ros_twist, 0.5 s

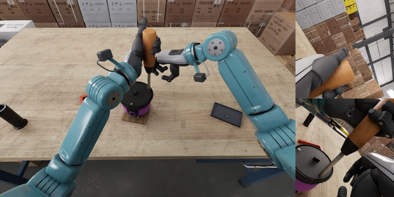R 585 -44 148, 13 23 -97, 49 84 26, 4, tips 18 33 106, 18 61 108, 7 43 74. L 563 -54 307, 19 -93 33, -98 -15 12, 0, tips 65 -96 78, 20 -28 80, 5 -27 68. Base. Head 0 50. Camera 185 0 502, 64 0 -76, 0 -100 0

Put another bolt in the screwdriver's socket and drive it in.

right_twist: {linear: {x: 0.000, y: 0.000, z: 0.000}, angular: {x: 0.00, y: 0.00, z: 0.00}}
right_gripper: {position: 0.004}
right_thumb: {thumb_x: 0.000, thumb_y: 0.000, thumb_z: 0.000}
right_index: {index_x: 0.000, index_y: 0.000, index_z: 0.000}
right_middle: {middle_x: 0.000, middle_y: 0.000, middle_z: 0.000}
left_twist: {linear: {x: -0.001, y: 0.005, z: -0.008}, angular: {x: 0.00, y: 0.00, z: 0.00}}
left_gripper: {position: 0.000}
left_thumb: {thumb_x: 0.000, thumb_y: 0.000, thumb_z: 0.000}
left_index: {index_x: 0.000, index_y: 0.000, index_z: 0.000}
left_middle: {middle_x: 0.000, middle_y: 0.000, middle_z: 0.000}
cmd_vel: {linear: {x: 0.000, y: 0.000}, angular: {z: 0.000}}
head: {pan: 0.00, tilt: 0.00}
